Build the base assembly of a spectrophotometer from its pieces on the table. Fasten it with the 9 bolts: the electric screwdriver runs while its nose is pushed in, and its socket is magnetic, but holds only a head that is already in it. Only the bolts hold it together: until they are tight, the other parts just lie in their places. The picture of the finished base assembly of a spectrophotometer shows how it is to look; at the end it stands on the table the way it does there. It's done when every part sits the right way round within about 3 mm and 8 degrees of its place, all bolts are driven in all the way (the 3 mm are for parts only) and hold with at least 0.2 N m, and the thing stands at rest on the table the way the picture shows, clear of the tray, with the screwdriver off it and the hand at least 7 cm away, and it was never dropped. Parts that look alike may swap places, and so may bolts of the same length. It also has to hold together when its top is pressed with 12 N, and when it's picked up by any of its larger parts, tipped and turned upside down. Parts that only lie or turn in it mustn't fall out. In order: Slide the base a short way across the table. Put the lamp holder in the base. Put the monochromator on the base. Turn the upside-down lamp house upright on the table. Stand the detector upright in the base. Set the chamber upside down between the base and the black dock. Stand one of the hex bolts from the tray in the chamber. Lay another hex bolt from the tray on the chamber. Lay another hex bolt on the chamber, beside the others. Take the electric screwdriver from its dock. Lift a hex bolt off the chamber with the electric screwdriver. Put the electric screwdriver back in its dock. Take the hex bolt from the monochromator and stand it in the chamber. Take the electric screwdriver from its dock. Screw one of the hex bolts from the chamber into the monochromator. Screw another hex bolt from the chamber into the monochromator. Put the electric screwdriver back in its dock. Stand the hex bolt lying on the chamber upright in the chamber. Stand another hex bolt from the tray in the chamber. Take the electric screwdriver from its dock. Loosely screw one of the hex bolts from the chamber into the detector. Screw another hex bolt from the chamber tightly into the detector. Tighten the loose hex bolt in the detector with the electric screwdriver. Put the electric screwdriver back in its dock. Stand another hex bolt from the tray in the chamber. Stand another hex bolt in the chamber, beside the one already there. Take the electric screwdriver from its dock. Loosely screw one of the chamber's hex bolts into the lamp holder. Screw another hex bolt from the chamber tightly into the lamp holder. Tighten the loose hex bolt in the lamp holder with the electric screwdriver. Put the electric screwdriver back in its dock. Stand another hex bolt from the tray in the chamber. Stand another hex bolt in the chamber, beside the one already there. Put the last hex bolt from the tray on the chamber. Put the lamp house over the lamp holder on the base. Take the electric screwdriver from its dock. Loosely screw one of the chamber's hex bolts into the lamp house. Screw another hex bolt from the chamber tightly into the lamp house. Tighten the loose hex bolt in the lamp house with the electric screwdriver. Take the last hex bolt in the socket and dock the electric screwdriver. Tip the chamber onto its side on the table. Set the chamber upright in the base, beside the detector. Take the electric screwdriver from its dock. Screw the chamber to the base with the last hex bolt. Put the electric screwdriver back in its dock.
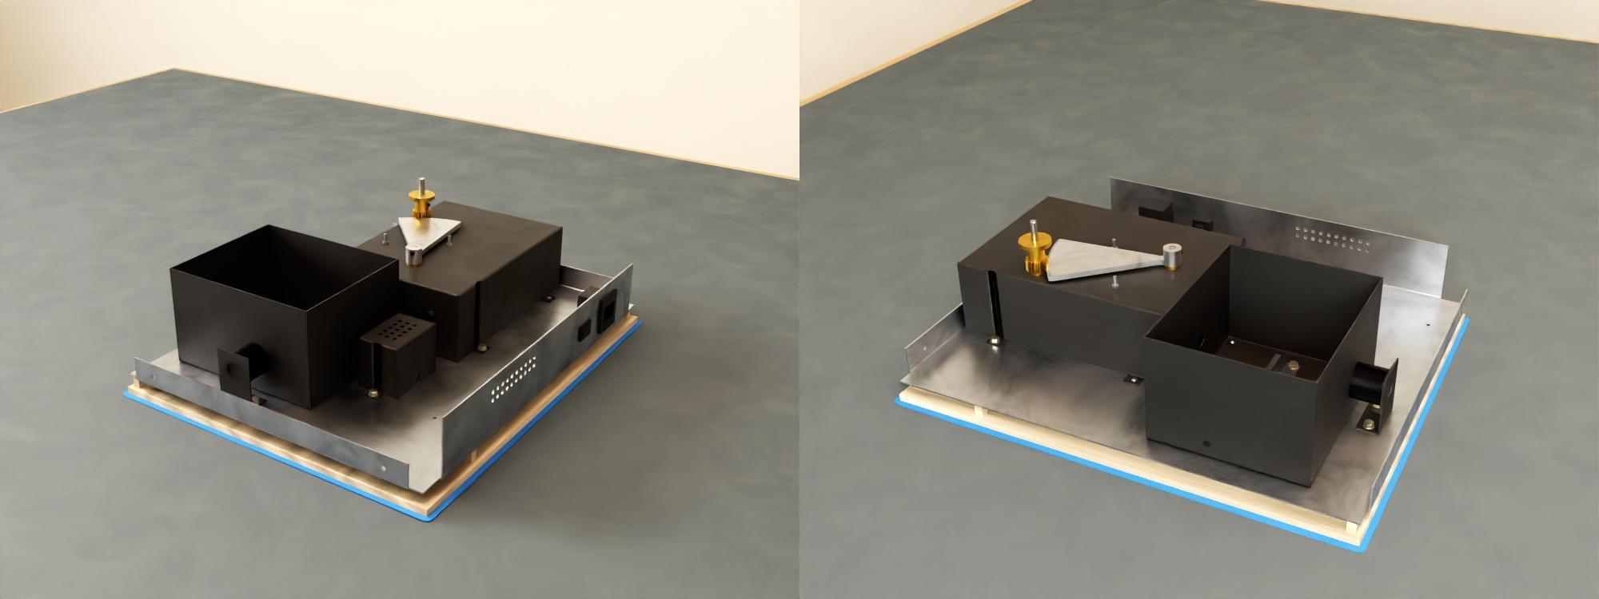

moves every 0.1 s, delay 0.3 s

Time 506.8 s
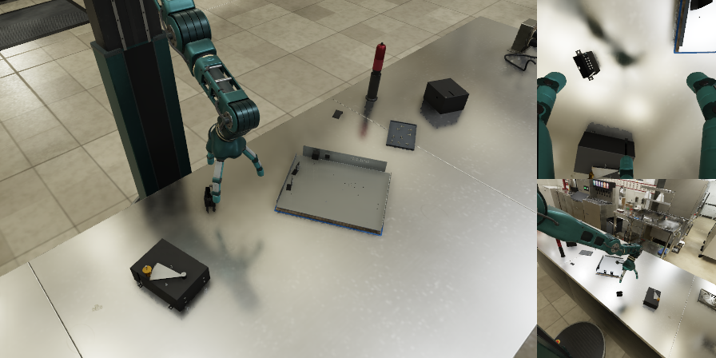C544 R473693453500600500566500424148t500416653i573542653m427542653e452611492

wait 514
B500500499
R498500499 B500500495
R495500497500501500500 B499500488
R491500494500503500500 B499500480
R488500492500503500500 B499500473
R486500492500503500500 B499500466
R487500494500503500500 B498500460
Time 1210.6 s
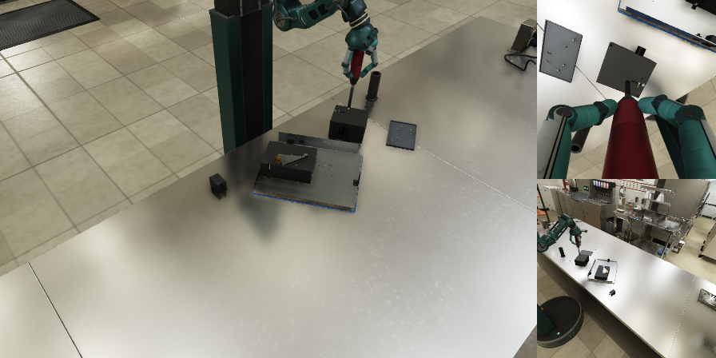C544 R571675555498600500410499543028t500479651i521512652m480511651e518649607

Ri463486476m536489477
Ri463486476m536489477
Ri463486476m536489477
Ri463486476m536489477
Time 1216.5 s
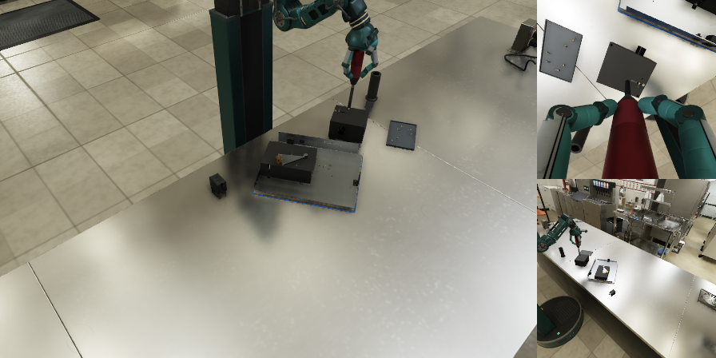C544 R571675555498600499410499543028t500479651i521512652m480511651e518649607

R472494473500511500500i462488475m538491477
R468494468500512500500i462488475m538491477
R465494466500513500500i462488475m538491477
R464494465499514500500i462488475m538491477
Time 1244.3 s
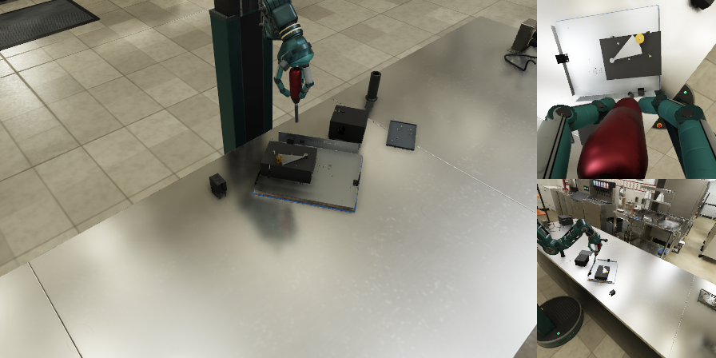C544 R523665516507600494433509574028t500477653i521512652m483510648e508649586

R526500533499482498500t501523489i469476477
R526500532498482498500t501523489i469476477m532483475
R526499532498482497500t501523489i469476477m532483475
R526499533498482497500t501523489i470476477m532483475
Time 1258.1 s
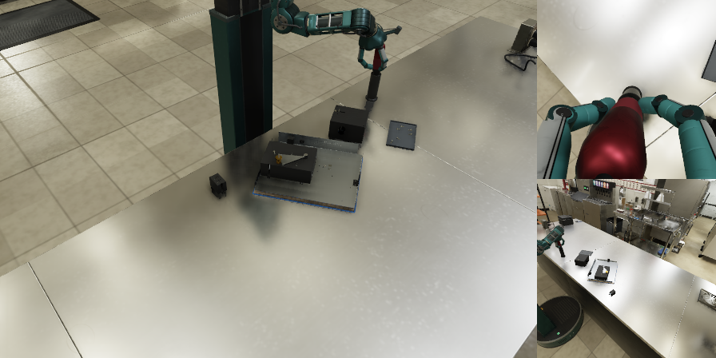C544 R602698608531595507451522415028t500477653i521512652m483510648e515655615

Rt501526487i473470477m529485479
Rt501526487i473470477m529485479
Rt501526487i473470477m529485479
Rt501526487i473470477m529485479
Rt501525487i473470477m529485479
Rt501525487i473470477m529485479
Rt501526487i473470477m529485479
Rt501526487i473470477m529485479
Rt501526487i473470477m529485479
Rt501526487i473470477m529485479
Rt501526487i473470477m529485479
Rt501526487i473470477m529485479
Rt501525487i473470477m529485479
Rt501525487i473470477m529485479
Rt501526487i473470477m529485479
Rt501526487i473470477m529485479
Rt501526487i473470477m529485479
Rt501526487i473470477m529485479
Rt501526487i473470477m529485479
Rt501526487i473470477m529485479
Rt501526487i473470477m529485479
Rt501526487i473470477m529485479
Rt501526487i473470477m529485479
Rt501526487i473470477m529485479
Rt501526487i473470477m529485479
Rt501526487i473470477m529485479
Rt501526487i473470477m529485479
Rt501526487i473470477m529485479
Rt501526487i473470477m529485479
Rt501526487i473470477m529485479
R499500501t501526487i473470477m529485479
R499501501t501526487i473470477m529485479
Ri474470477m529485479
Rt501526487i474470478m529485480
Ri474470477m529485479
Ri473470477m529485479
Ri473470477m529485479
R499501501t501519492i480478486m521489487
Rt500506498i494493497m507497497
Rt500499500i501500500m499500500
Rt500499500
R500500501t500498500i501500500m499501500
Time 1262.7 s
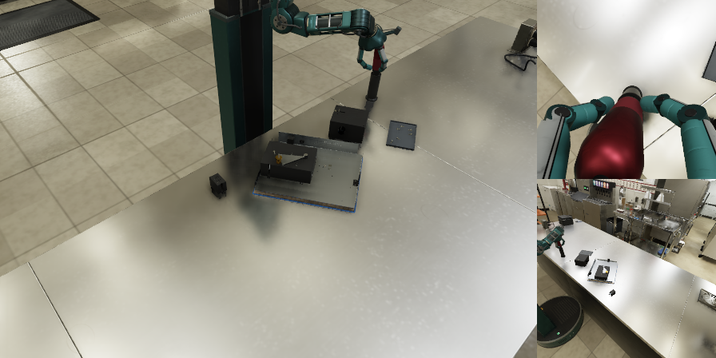C544 R602698608531595507451522415034t500474653i524514653m481511649e515655615

Ri502501501
Rt500497500i503502501m495503502
Rt500494500i505503500m495503501
Ri504502500
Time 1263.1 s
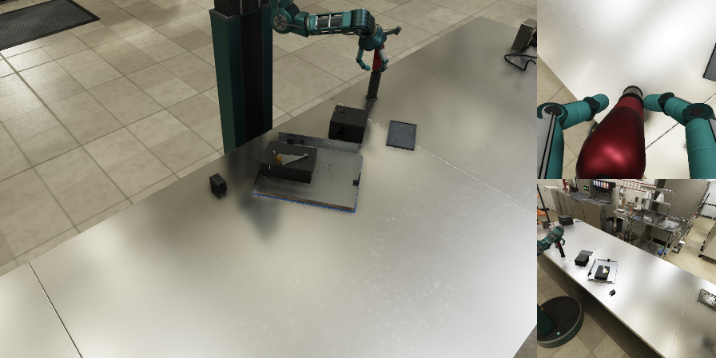C544 R602698608530595507451522415048t500468652i529517652m472516651e515655615

Rm497502500
hold
hold
Rt500497500i503502500m497502500
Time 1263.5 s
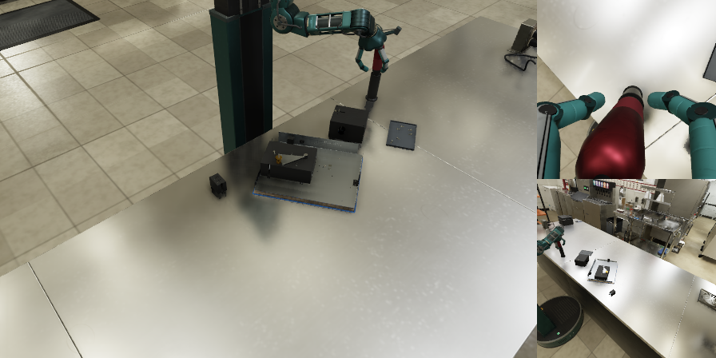C544 R602698608530595507451522415059t500462652i533519653m467519652e515655615

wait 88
R500499500
R500495500
R500489500
R500481500
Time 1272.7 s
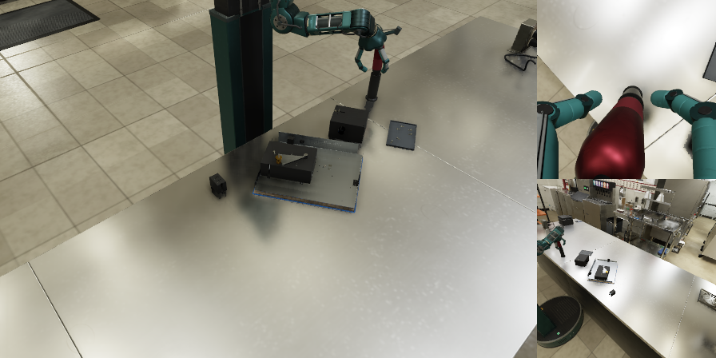C544 R602698608530595507451522415065t500459652i536521653m464521652e515655615

R500473500
R500463500
R500455500
R501453500
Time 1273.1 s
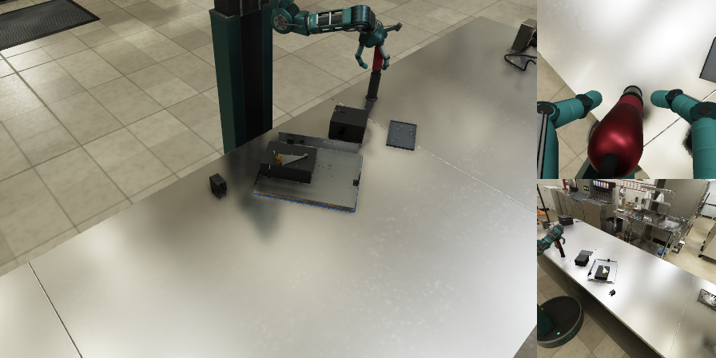C544 R602692608531595507451522415065t500459652i536521653m464521652e516655614

R500457500
R500465499
R500476499
R500488500
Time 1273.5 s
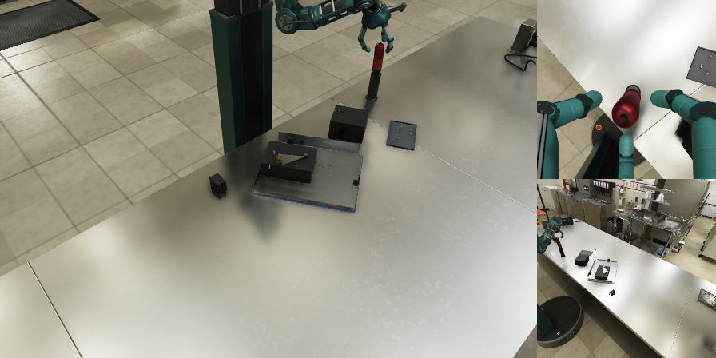C544 R602673608531595507451522415066t500459652i536521653m464521652e523654612

hold
hold
hold
hold
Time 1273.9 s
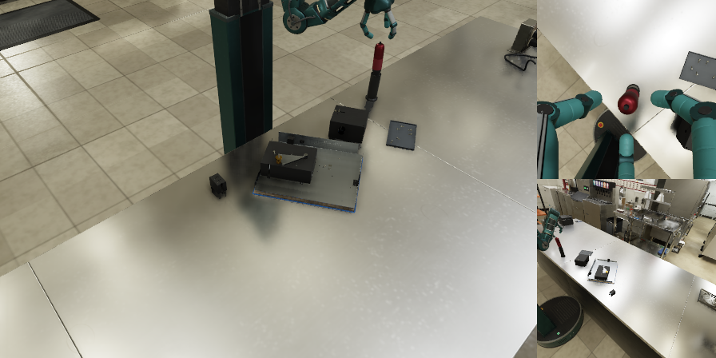C544 R602664608531595507451522415066t500459652i536521653m464521652e527653610

Rt500498501i502501501m498501501
Rt500487503i511506503m489506503
Rt500476503i524514503m476514503
Rt500465500i532518499m468518500
Rt500471498i527516497m473516497
hold
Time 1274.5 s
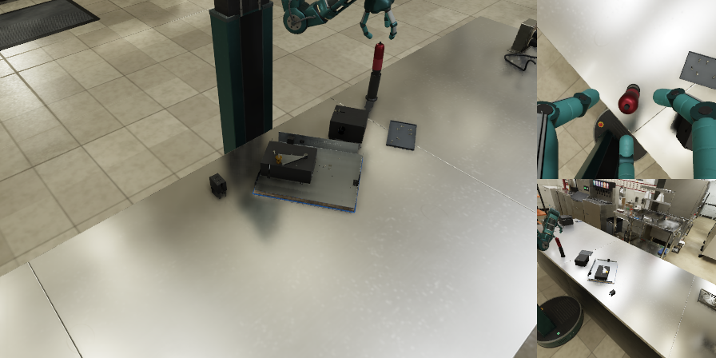C544 R602665608530595507451522415089t500447655i546526656m454526655e527653610

Rt500490498
hold
Rt500497499
Rt500501500
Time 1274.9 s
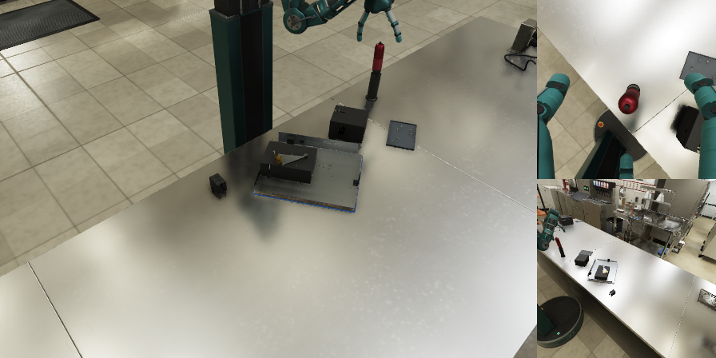C544 R602665608530595507451522415148t500417653i572542653m428542653e527653610

hold
Rt500501500
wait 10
R499501498t500504500i497498500m503498500
R494503492500502501500t500505502i493496503m507496503
R486506485500505502500t500514504i482490505m518490505
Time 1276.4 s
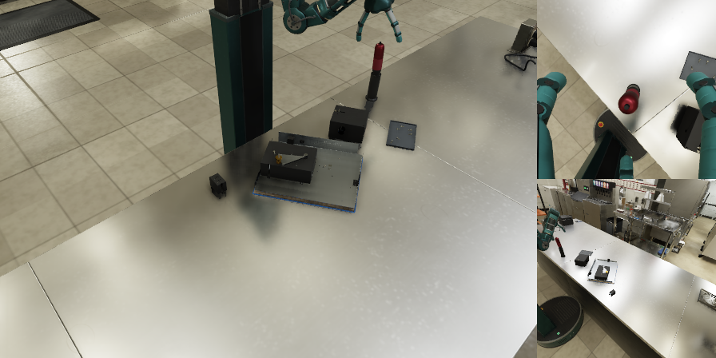C544 R602665608530595507451522415148t500416653i573542653m427542653e527653610

R479510477501508502500t500523504i469482504m531482504
R473513471501509502500t500522502i471483502m530483502
R470515467500510503500t500523500i471483498m529483498
R469515465500511504500t500514498i484491496m516491496
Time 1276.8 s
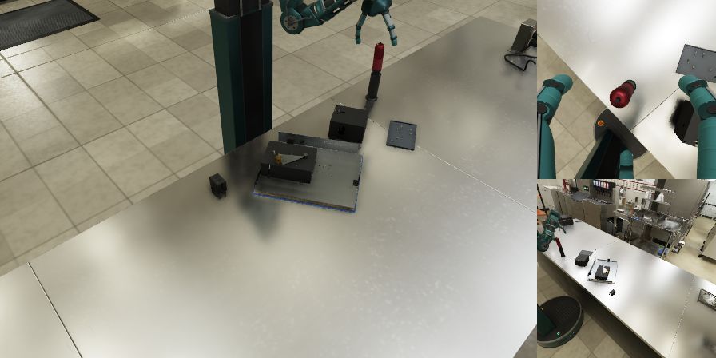C544 R596667602529596506445522419116t500430656i556532657m444532657e522654610

R470516464500512504500t500526492i475486486m525486486
R470516464500512503500i484491489m516491489
R469517464500512503500t500499498i513507500m487507500
R469516464500512504500t500493496i517510500m483510500
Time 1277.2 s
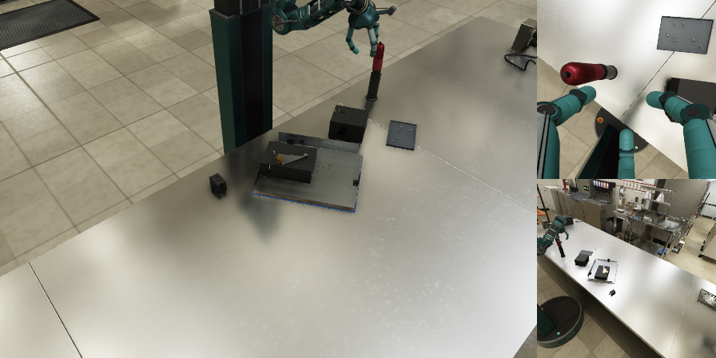C544 R583674587526597503432520429053t500456655i526515653m474515653e514655612

R469516464500512504500t500495494i513508496m487508496
R469516463500512504500t500504491i500500489m500500489
R468516463500511504500t500511489i493496489m507496489
R468515463500511504500t500511492i491495493m509495493
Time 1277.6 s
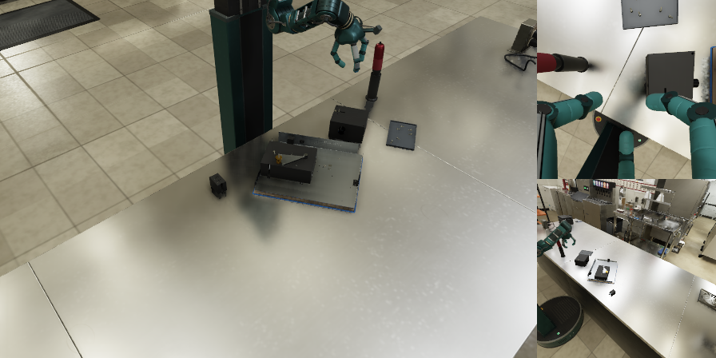C544 R569680572522598500420518443060t500460648i532519648m468519647e511655614

R469514464500511504500i491495496m509495496
R469514464500511504500i492496498m508495499
R469515464500511504500t500502499i490494499m510494499
R468515463501511503500t500503500i495497500m504497500
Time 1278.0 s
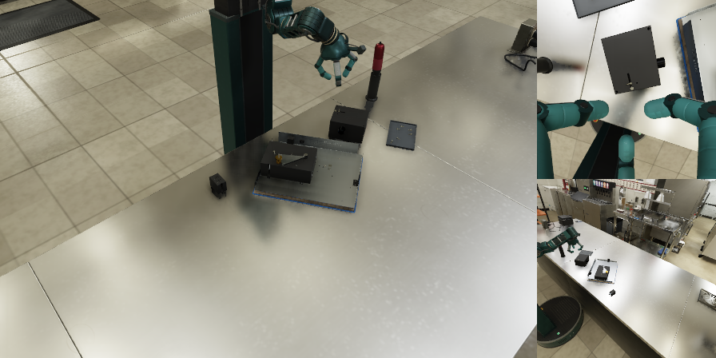C544 R554687557517598498411515457038t500472637i524514637m476514637e511655610

R468515463501511503500t500504500i496497500m505497500
R468514464501510504500t500504500i498499500
R469514464501510504500t500506500i498499500m502499500
R469515464501510504500t500505500
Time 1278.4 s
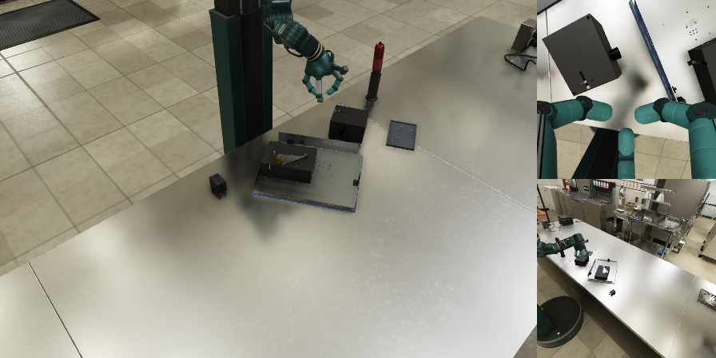C544 R540694542513599498405512472024t500475637i516509637m484509637e510654602

R468515464500510504500t500505500
R468514464500510504500t500501499i497498499m502499499
R468514464501510503500t500503497i494496496m506496496
R469514464501510503500t500502500i501500500m499500500
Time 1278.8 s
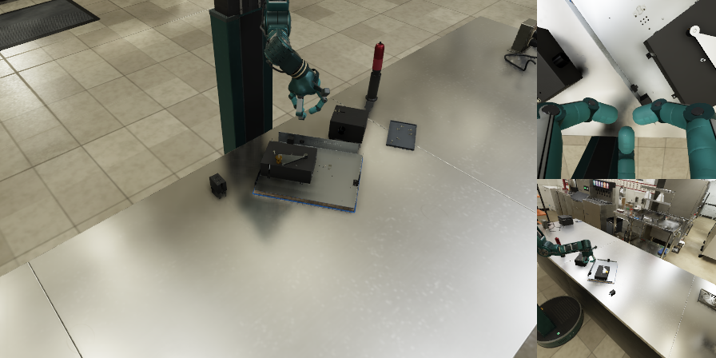C544 R526700527507600498401507487018t500481637i514508637m486508637e507651591

R469513466500510503500i502501501m498501501
R472511470500508503500
R478508477500506503500
R486505484500505502500
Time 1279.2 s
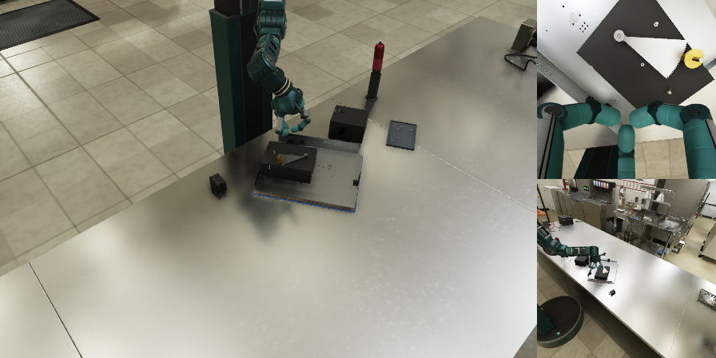C544 R512706512503600500400503502013t500484636i513507636m487507636e502645577

R493502493
hold
R501500501
hold
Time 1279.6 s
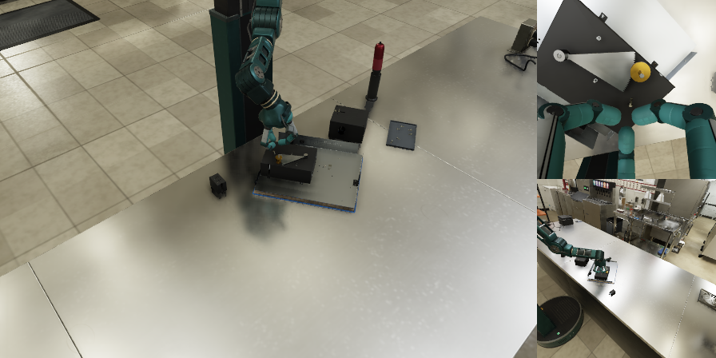C544 R504709505501600500400501509015t500484636i514508636m486508636e499640570

hold
hold
hold
hold
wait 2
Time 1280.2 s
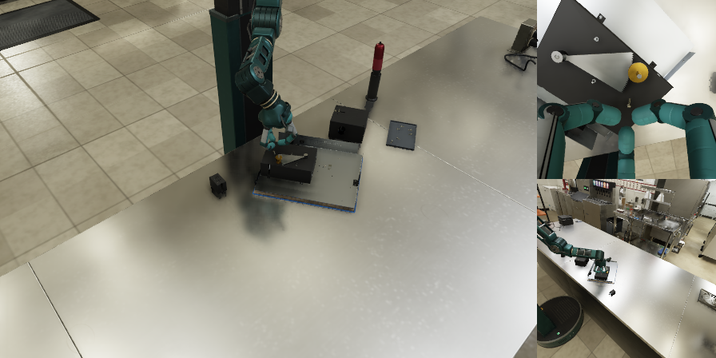C544 R505709505500600500400500509015t500484636i514508636m486508636e499640570

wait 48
R500501500500501500500t500501500i499500500m501500500
R499505500500503500500t500503498i496498497m504498497
R498509500500505500500t500506497i492496495m508496495
R498512499500507500500t500507495i490495493m510494493
R498513499500507500500t500499501i502501502m499501502
R499511500t500496503
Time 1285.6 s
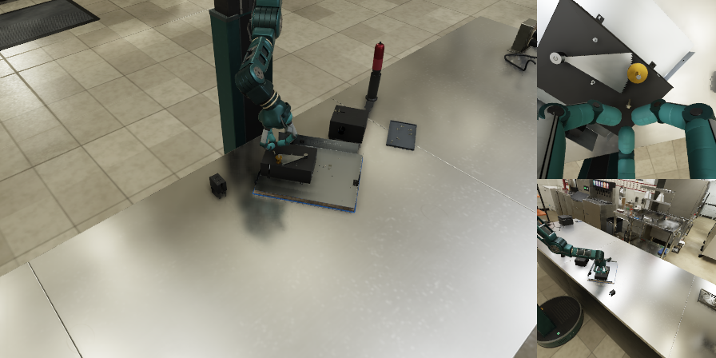C544 R504710505501600500401500512011t500486636i512507635m488507635e499640570

R500509500
R500508500
R500506500
R500503500
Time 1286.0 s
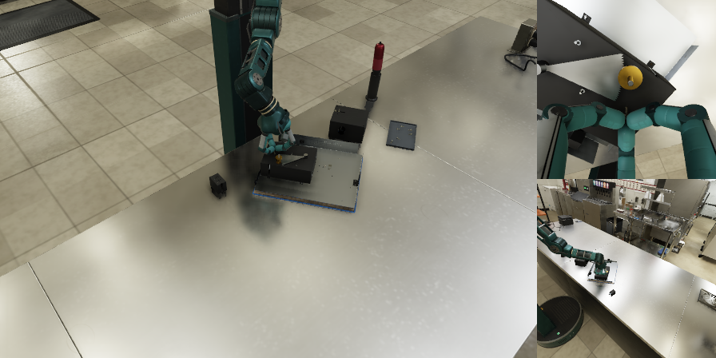C544 R504715504501600500402501520009t500487636i511506635m489506635e499640570

hold
hold
hold
Ri501500501m499501501
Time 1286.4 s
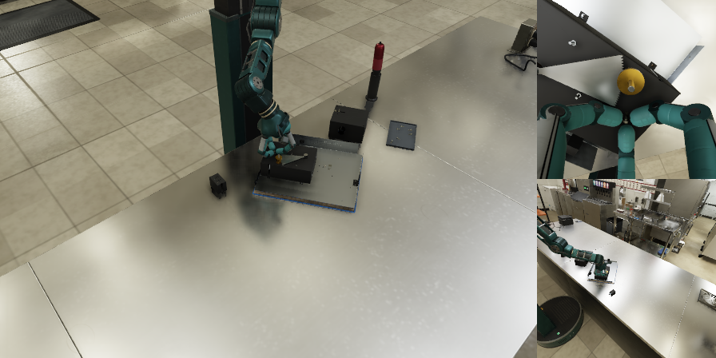C544 R504717504501600500402501520011t500486636i512507636m488507636e499639569

hold
Rt500501501i500500501m500500501
Rt500503499i497498498m503498498
Rt500506496i492495494m508495494
Rt500509494i488493491m512493491
Rt500506496i491495494m509495494
Rt500503499i495497497m505497497
Rt500505497i492495494m508495495
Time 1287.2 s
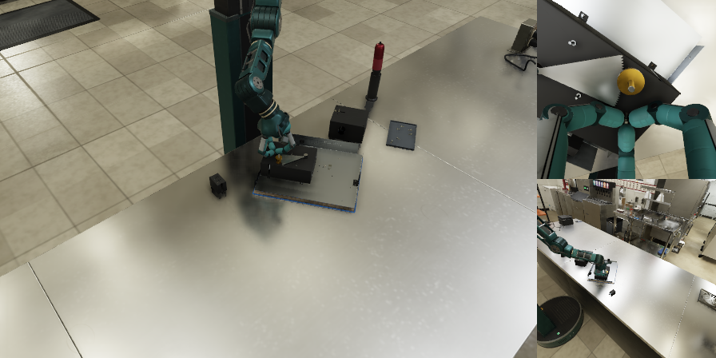C544 R504718504501600500402501519002t500490634i508505633m492505633e499640569

Rt500506496i491495493m508495494
Rm509495493
Rt500507496i490494492
hold
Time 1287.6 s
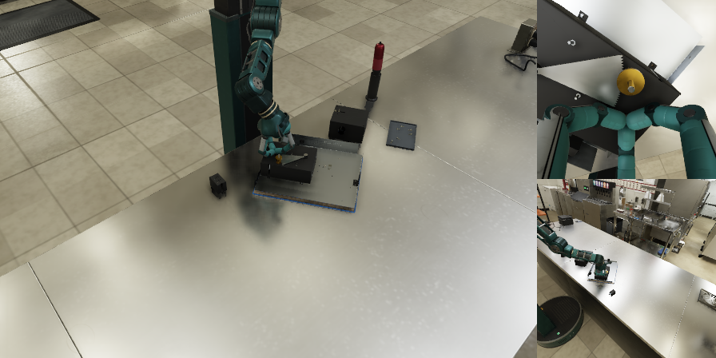C544 R504718504501600500402501519001t500490634i508505634m493504633e498640569

hold
hold
hold
hold
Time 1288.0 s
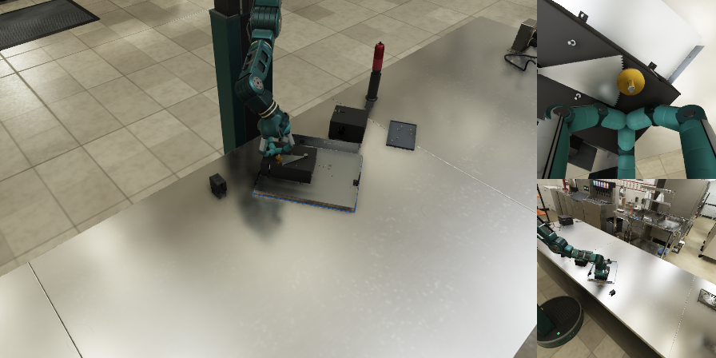C544 R504717504501600500402501519001t500491634i508504634m493504634e499640569

hold
hold
Rt500506496i490494491
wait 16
Ri489494490
hold
hold
hold
hold
Rt500506497
hold
hold
hold
hold
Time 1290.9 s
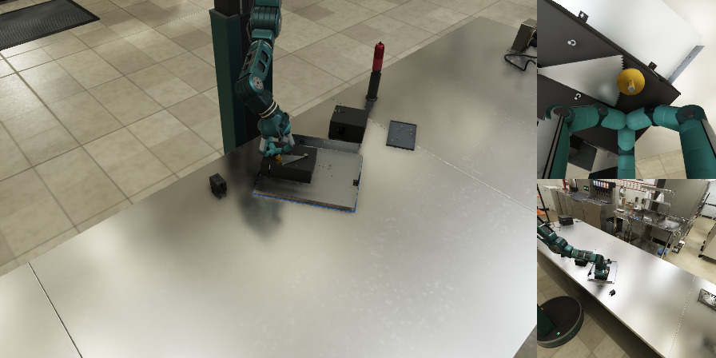C544 R504717504501600500402501519001t500491635i508504634m493504634e499640569

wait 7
R500499500
R500495500
R500490500
R500482500499499500500i489494489
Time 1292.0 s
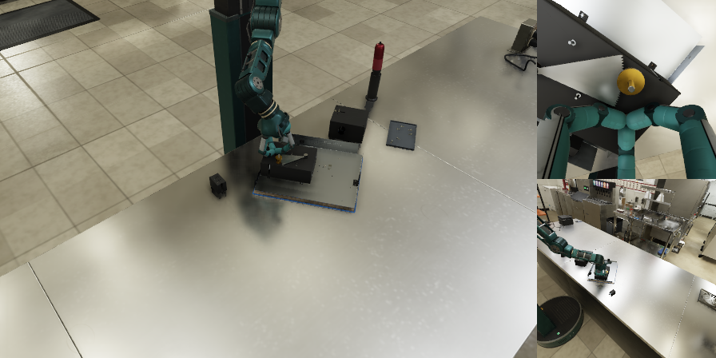C544 R504717505501600500402500519001t500491635i508504634m493504634e499640570

R502478502499496501500
R509485507497485504500
R516495513494475506500
R519501515493470507500
